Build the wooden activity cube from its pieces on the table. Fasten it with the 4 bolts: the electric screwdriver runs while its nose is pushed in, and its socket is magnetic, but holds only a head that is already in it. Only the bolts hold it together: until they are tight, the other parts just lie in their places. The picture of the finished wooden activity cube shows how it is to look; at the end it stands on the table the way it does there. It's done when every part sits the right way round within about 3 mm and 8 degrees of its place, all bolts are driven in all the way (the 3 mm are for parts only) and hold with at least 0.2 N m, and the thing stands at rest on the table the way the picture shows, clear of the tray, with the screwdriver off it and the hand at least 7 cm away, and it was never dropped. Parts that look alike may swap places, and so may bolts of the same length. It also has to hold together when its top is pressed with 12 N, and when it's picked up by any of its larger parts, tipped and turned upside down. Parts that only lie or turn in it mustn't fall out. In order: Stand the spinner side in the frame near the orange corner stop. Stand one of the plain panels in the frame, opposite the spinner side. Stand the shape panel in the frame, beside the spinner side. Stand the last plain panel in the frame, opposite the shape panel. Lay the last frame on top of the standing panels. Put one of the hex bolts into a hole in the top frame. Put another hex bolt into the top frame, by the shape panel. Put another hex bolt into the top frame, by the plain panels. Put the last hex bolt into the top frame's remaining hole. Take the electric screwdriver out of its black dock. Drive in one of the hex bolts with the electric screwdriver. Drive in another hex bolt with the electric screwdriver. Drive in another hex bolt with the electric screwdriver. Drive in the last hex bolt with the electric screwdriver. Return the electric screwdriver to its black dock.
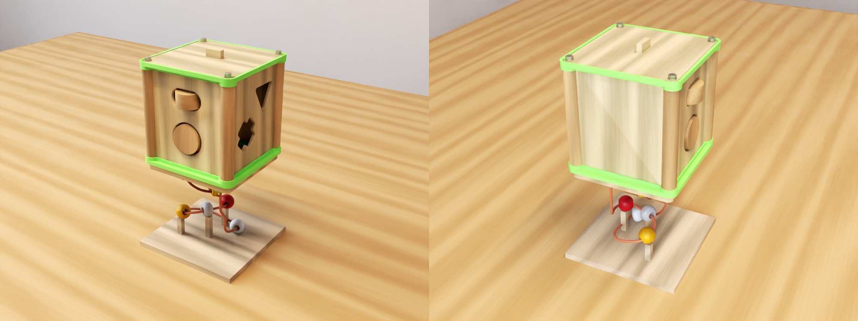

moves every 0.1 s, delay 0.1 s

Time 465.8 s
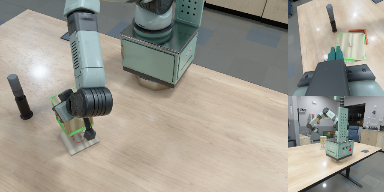C544 R440666406443564551566500575006e466585444

hold
hold
hold
R501501499503500504500
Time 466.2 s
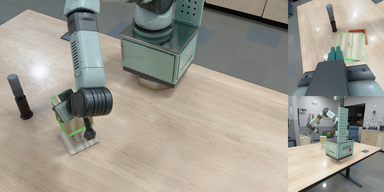C544 R440666406443564551566500575006e466585444

R502502498508499509500
R503501498510499513500
R503501498510500513500e522517479
R503501498511500513500e527517479
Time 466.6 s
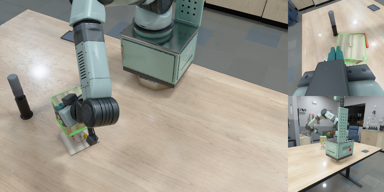C544 R441666405436552556566500575006e470589438

R503501498511499512500e527518480
R502501499508499509500e521513486
R501502500503500503500
Re506499498
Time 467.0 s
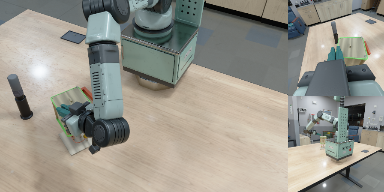C544 R442666404428531562566500575006e480596430

hold
hold
hold
hold
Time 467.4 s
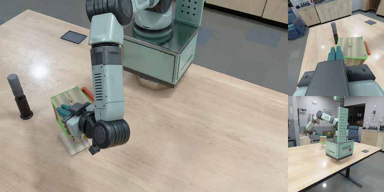C544 R442666404429531563566499575006e482596430

hold
hold
hold
hold
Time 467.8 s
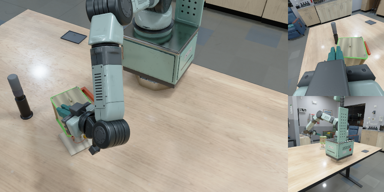C544 R442666404429531563566499575006e482596430

hold
hold
hold
hold
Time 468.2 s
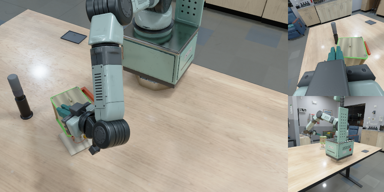C544 R442666404429531563566499575006e482596430

hold
R500500500500500500514
R500500500500500500506
hold
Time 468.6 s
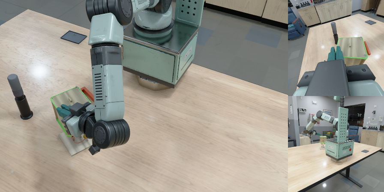C544 R442666404429531563566499575006e482596430

hold
hold
hold
hold
